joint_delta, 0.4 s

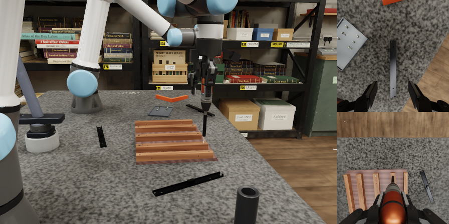R joints 24 14 96 109 90 24, 526 -67 207, 0 0 -100, 0 -100 0, 34. L joints -9 15 111 125 90 -73, 602 367 105, 0 -1 -100, 90 44 -1, 63. Camera 337 -841 379, 9 95 -30, 100 -9 1

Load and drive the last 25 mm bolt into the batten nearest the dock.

R500503506509500500490
